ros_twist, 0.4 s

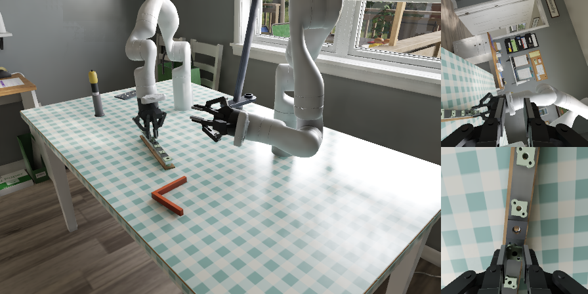R 417 -26 825, 0 4 -100, 99 -12 0, 19. L 442 316 1005, 42 -91 9, -24 -2 97, 23. Camera 980 1032 1339, -59 -68 -44, -76 65 -1

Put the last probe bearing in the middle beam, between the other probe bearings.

right_twist: {linear: {x: 0.001, y: 0.005, z: -0.001}, angular: {x: -0.08, y: 0.01, z: 0.00}}
right_gripper: {position: 0.000}
left_twist: {linear: {x: 0.000, y: 0.001, z: 0.000}, angular: {x: 0.00, y: 0.00, z: 0.00}}
left_gripper: {position: 0.023}
